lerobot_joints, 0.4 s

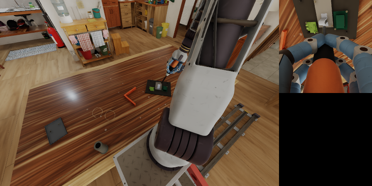R joints 55 28 108 20 54 72, 618 -357 958, 13 28 -95, -75 -60 -28, 0, tips 20 -6 145, 18 5 146, -18 5 146, -18 -9 145. Torso joints 407. Base. Head -34 50. Camera 277 147 1373, 53 -36 -77, -56 -83 0
{"j1.pos": 54.7, "j2.pos": 28.2, "j3.pos": 108.1, "j4.pos": 19.5, "j5.pos": 54.3, "j6.pos": 72.5, "grip.pos": 0, "thumb_x.pos": 19.7, "thumb_y.pos": -6.2, "thumb_z.pos": 145.2, "index_x.pos": 18.4, "index_y.pos": 5.5, "index_z.pos": 145.8, "middle_x.pos": -18.4, "middle_y.pos": 5.4, "middle_z.pos": 145.6, "ring_x.pos": -18.4, "ring_y.pos": -9.5, "ring_z.pos": 145.4, "t1.pos": 406.9, "forward.pos": 0.0, "left.pos": 0.0, "turn_left.pos": 0.0, "pan.pos": -34.1, "tilt.pos": 50.0}

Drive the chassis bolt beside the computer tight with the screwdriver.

{"j1.pos": 52.8, "j2.pos": 32.4, "j3.pos": 106.5, "j4.pos": 13.5, "j5.pos": 55.1, "j6.pos": 75.9, "grip.pos": 0, "thumb_x.pos": 18.4, "thumb_y.pos": 3.3, "thumb_z.pos": 141.1, "index_x.pos": 18.4, "index_y.pos": -11.1, "index_z.pos": 137.2, "middle_x.pos": -18.4, "middle_y.pos": -10.4, "middle_z.pos": 137.7, "ring_x.pos": -18.4, "ring_y.pos": 5.9, "ring_z.pos": 138.3, "t1.pos": 407.0, "forward.pos": 0.0, "left.pos": 0.2, "turn_left.pos": 0.0, "pan.pos": -34.0, "tilt.pos": 50.0}
